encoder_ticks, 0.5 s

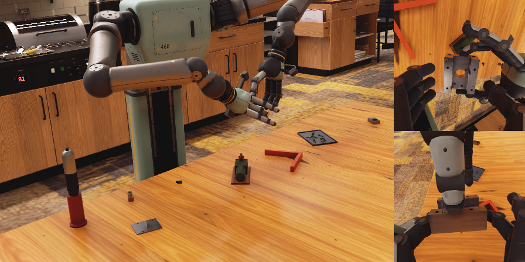R joints 68 32 -75 99 -54 19 141, 473 85 175, -21 79 -57, 97 26 0, 63, tips 0 -42 145, 23 78 145, 0 38 146, -23 86 142. L joints 118 59 -123 129 -40 10 -94, 462 122 208, 15 -56 -82, 21 -79 58, 74, tips 0 47 145, 23 -45 147, 0 -45 147, -23 -45 146. Torso joints 701. Base. Camera 1766 -872 660, -82 47 -32, 51 86 -6
2819,2410,1200,3171,1432,2262,3648,63,0,-42,145,23,78,145,0,38,146,-23,86,142,3390,2722,647,3512,1599,2158,977,74,0,47,145,23,-45,147,0,-45,147,-23,-45,146,701,0,0,2048

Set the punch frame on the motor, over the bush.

2820,2411,1201,3173,1432,2262,3649,48,0,-11,138,23,78,145,0,-7,130,-23,86,142,3345,2695,645,3498,1632,2119,973,74,0,47,145,23,-45,147,0,-45,147,-23,-45,147,701,0,0,2048
